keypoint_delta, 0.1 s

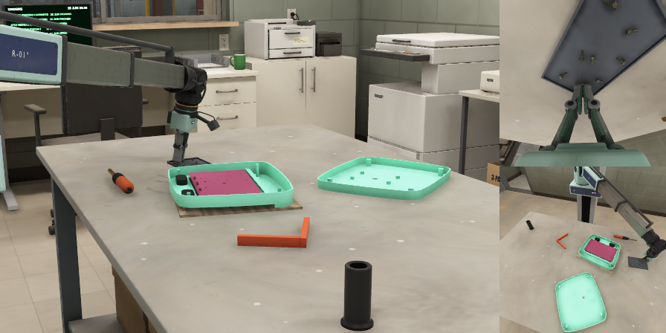R -208 453 2022, -19 98 8, -38 0 -93, 2. Base. Camera 473, 0 23 97, 100 1 0

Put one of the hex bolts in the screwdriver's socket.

R500488500498500496502500504 B500500500
